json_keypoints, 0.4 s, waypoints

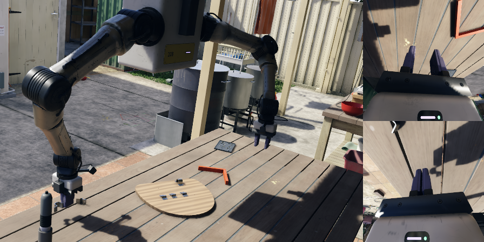R -45 -400 53, 1 5 -100, 100 -1 1, 1. L 354 363 200, 2 -1 -100, -100 -6 -2, 36. Base. Camera 885 -1315 801, -47 83 -30, 84 53 13
{"right": {"points": [-46.4, -406.6, 173.2, -55.4, -400.4, 53.3, -34.1, -400.6, 53.5]}, "left": {"points": [352.3, 363.6, 320.0, 326.6, 361.2, 199.5, 382.1, 364.5, 200.5]}, "base": [0.0, 0.0, 0.000]}

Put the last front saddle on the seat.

{"right": {"points": [41.6, -378.9, 201.1, 42.7, -334.5, 89.2, 61.7, -341.6, 88.4]}, "left": {"points": [357.3, 246.1, 335.7, 336.2, 233.2, 215.0, 387.7, 254.2, 216.6]}}
